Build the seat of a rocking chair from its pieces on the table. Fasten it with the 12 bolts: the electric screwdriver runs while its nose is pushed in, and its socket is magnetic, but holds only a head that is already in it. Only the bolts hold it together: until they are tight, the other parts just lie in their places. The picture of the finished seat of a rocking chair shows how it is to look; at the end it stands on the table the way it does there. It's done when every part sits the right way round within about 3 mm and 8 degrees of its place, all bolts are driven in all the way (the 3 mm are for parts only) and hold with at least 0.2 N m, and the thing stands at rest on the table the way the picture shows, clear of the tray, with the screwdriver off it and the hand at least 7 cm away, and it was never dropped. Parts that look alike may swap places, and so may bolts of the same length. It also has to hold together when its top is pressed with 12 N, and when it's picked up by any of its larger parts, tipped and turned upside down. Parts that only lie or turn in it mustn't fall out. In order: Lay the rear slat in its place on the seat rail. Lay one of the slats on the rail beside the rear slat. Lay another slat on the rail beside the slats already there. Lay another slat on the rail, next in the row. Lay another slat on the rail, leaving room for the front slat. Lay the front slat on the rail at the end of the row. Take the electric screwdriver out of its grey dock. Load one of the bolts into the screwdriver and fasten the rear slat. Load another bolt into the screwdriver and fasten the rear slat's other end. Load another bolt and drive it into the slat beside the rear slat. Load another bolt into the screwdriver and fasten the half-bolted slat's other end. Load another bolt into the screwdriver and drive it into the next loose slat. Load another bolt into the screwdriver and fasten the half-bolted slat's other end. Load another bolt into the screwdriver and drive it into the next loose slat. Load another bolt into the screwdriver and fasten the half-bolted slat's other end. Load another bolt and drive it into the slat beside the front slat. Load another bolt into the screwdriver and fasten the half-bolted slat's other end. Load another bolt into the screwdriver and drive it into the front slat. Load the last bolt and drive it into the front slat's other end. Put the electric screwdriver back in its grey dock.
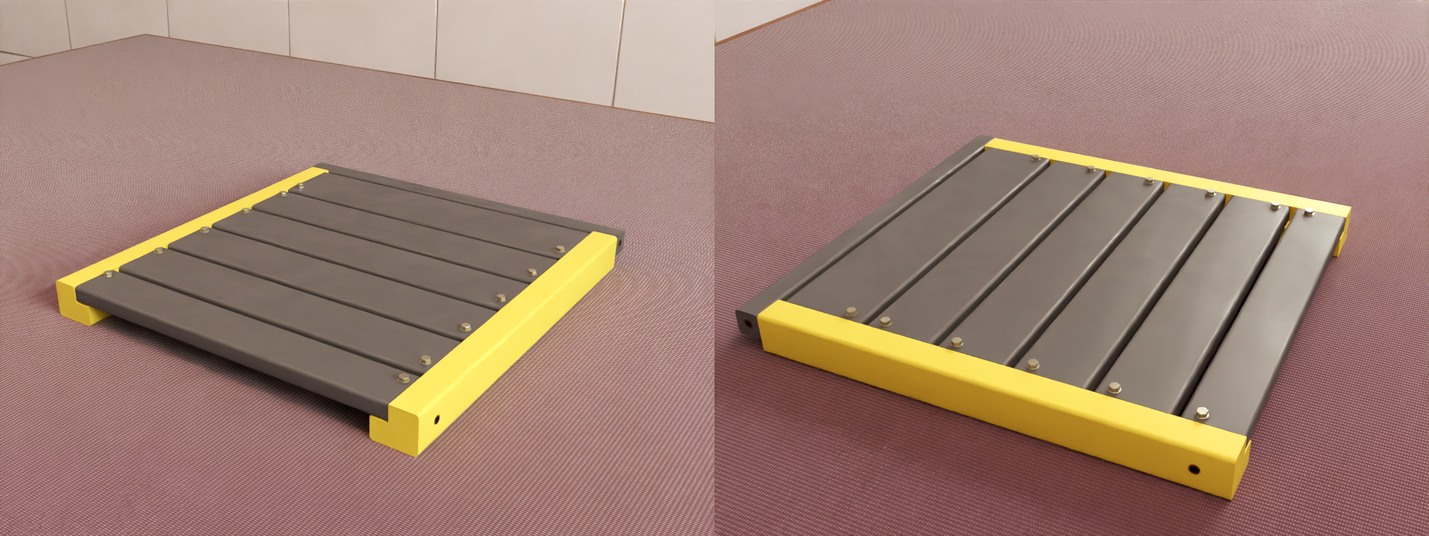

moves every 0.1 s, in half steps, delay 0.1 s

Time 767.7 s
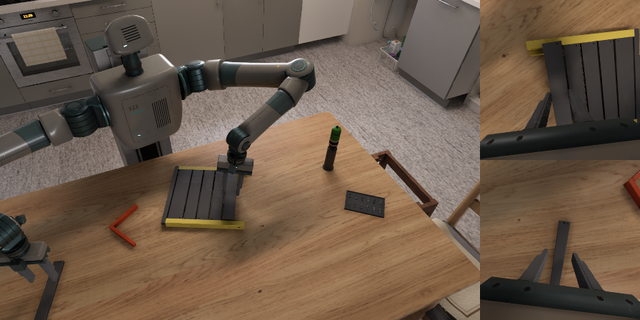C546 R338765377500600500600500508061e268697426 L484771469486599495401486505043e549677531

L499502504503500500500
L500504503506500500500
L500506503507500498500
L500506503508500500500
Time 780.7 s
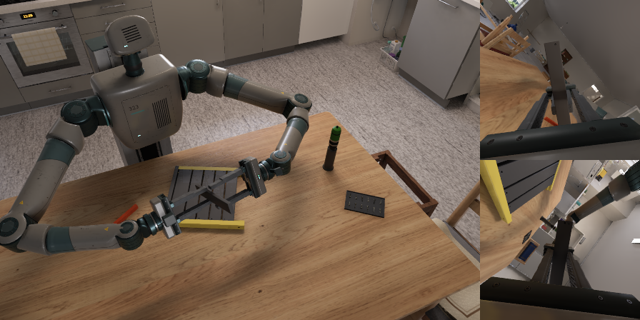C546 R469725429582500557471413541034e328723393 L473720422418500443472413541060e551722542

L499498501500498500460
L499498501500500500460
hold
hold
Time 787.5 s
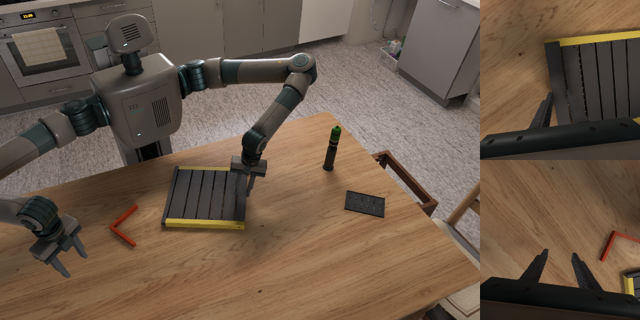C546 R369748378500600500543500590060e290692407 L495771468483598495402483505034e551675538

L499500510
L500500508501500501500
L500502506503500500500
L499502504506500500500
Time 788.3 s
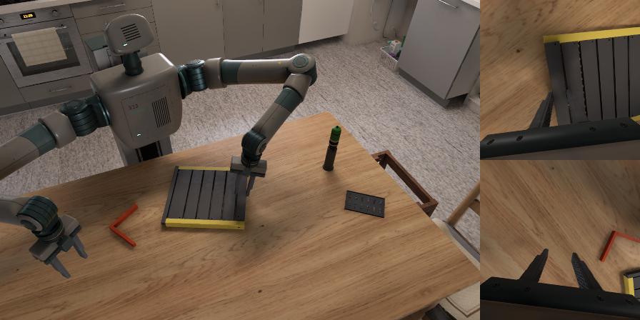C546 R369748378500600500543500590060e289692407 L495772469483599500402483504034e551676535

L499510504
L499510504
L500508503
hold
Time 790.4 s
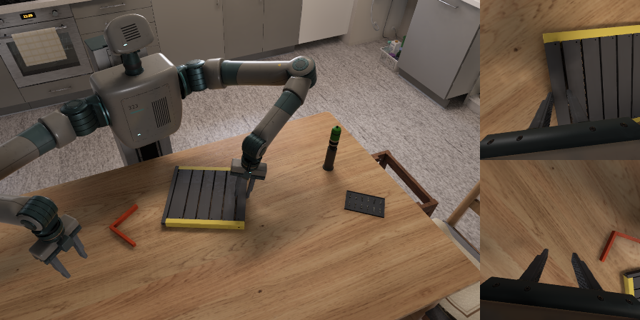C546 R369748378500600500543500590060e290692407 L495775469483598501402483505045e551677535

hold
hold
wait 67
L501488501
L507468501
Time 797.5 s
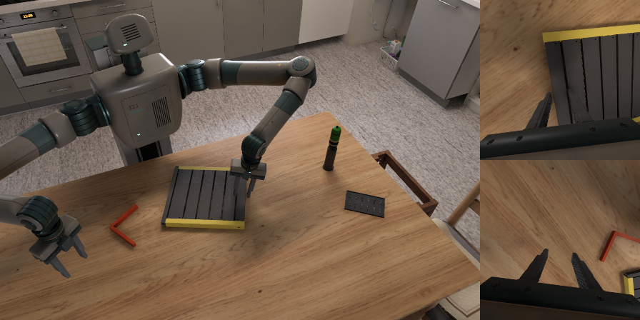C546 R369748378500600500543500590060e290692407 L495775470483599501402483504042e551677534

L521444513499498499468
L542430534500496497500
L559432560500492497500e510470594
Re504494498 L570448581501490496500
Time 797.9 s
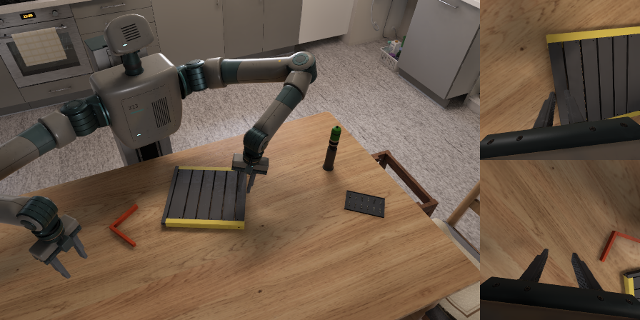C546 R369748378500600500543500590060e289692407 L499766473484599501401484503010e552672544

L578464593502488494500
L585474597502488494500
L590478594502488494500
L596478591502488494500
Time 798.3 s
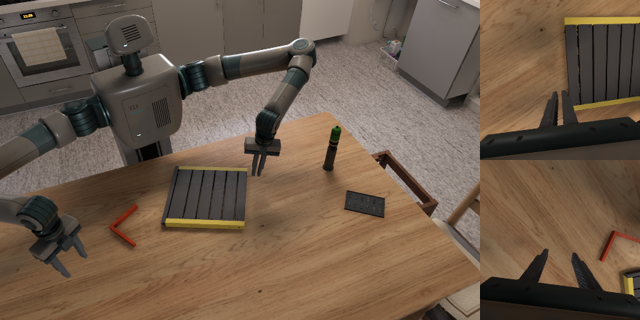C546 R369748378500600500543500590060e289691407 L513759488487599500401487496010e554673567

L600478583504488493500e492522611
L604478579504488493500
L608478572504488493500
L610478566502486491500
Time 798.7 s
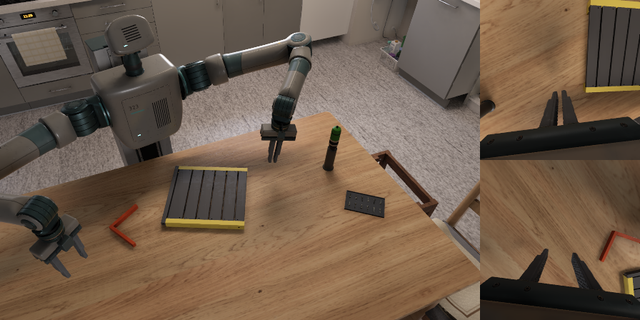C546 R369748378500600500543500590060e290691407 L530755502490599500401490489010e552678587

L614480561502486491500
L615480557502486491500e488518553
L619480553502488491500
L621478551502488491500
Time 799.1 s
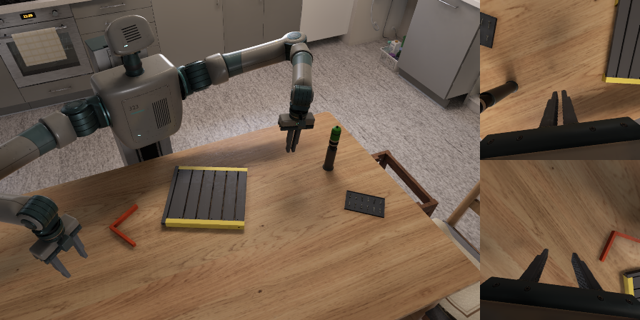C546 R369748378500600500543500590060e290691407 L549752512494600500402494481010e549683598

L620480548501488493500
L620480543501488493500
L608484535501488493500
L590488529501490493500
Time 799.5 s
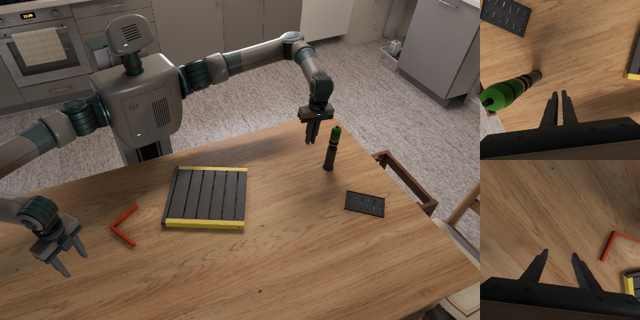C546 R369748378500600500543500590060e290691407 L570749520497600499404497474010e548685602

L561492519
L533494511501496496500
hold
hold
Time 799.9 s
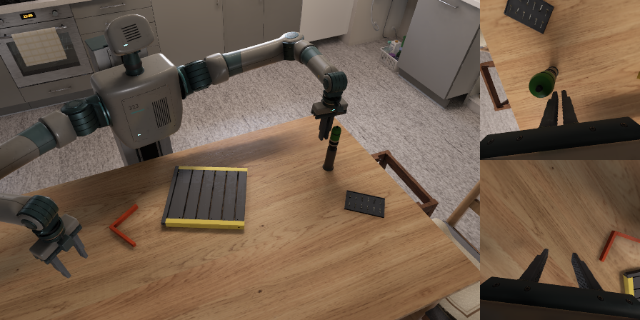C546 R369748378500600500543500590060e290691407 L580748523499600500405499470010e548685602

hold
hold
hold
B500501500
B501506502
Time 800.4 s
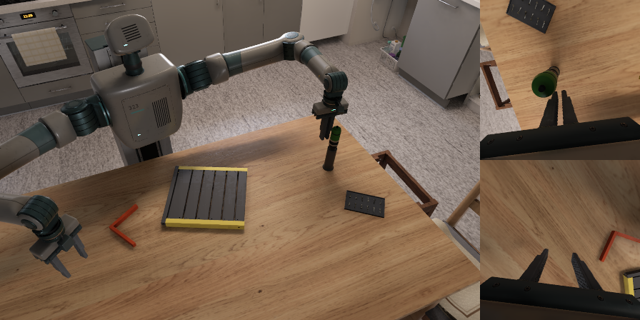C546 R369748378500600500543500590060e290691407 L580747523500600500405500470010e549685602

B502514504
B502524506
B503533509
B504542512
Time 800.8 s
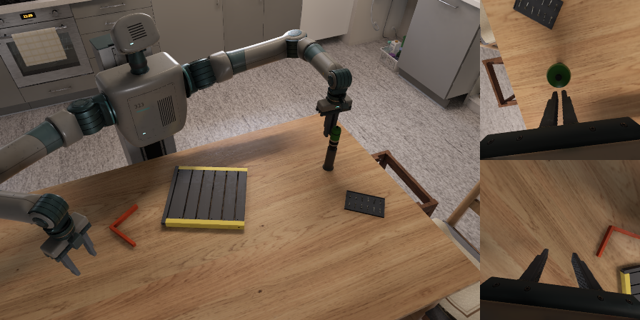C546 R380748383500600500541500591060e301691410 L589747531500600500405500468010e556685609

B505549514
B506555515
B506560517
B506564518
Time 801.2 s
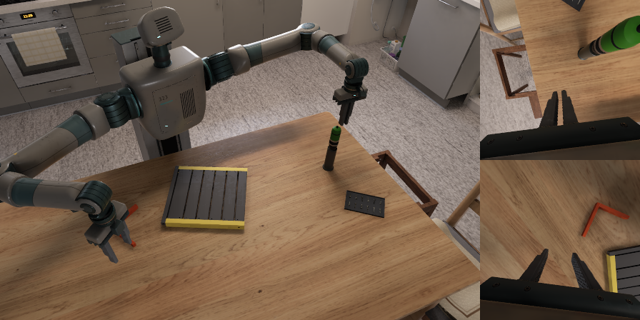C546 R409748394500600500537500593060e328691417 L610747552500600500407500464010e574685629

B506566519
B506568519
B506567519
B507565519
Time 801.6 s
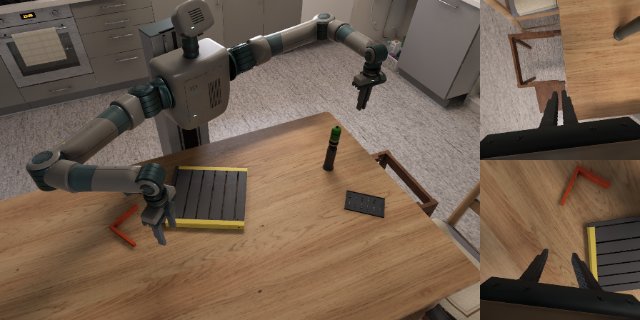C546 R444748411500600500531500595060e361691429 L635748580499600500409500458010e594685654

B506562518
B505557516
B505551514
B505544513
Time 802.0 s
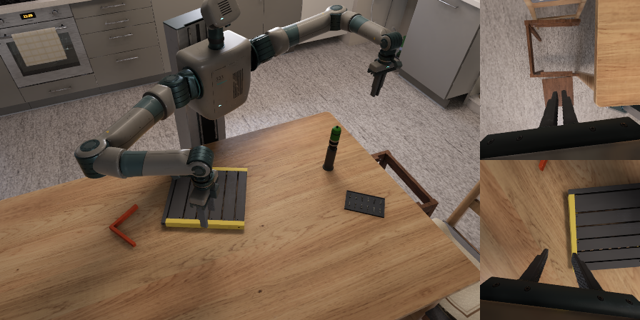C546 R473747426500600500526500597060e389691440 L656748605499600500411499454010e611685677

B504536510
B503528508
B502519505
B501509503
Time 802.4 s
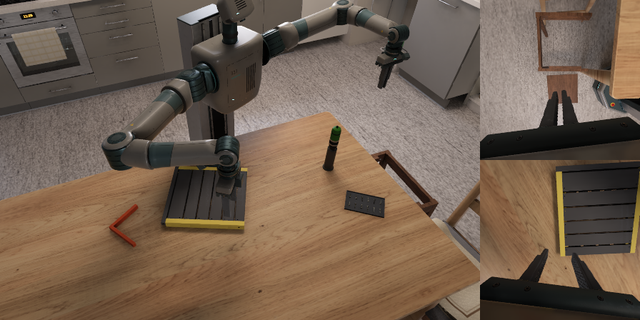C546 R488747435500600500524500597060e403691446 L666748618499600500413499452010e619685689

hold
hold
hold
hold
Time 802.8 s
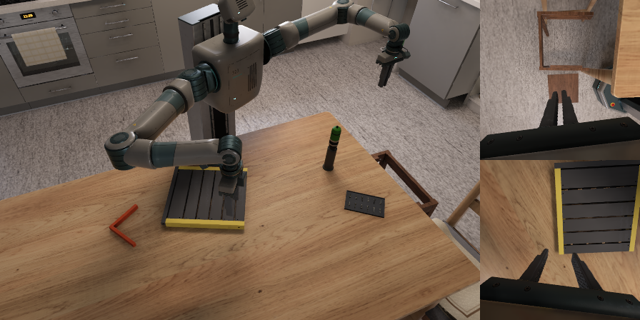C546 R488748434500600500524500597060e404691446 L665747618500600500413500451010e619685689

hold
hold
hold
hold
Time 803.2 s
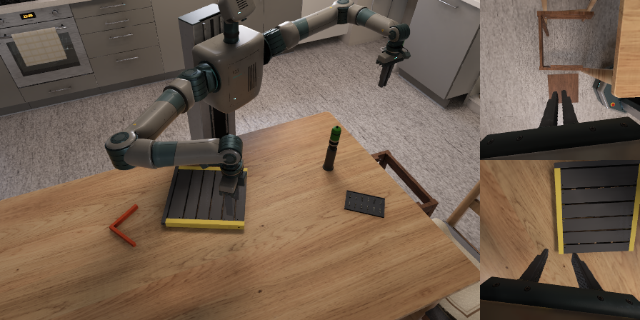C546 R488748435500600500524500597060e404691446 L666748618499600500413500451010e619685689

hold
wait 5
R500498503500500500508
R513494510500490500500
R532488523500478500500
